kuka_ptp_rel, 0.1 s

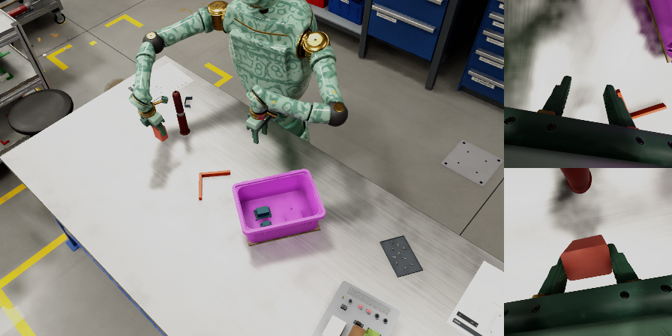R joints 95 35 -98 69 130 -102 73, 567 -253 102, -17 4 -98, 15 99 2, 54. L joints 78 45 -66 119 128 -129 25, 431 187 175, 0 -2 -100, 100 -3 0, 48. Torso joints 278. Base. Camera 1486 947 1521, -51 -39 -76, -56 83 -6

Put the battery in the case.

R: PTP_REL {A1 -0.09, A2 -1.47, A3 1.63, A4 -2.43, A5 1.47, A6 -1.15, A7 -4.39}
R: GRIP(42.8)
L: PTP_REL {A1 -0.30, A2 -1.02, A3 2.06, A4 -1.58, A5 1.09, A6 -0.01, A7 -5.45}
L: GRIP(50.0)
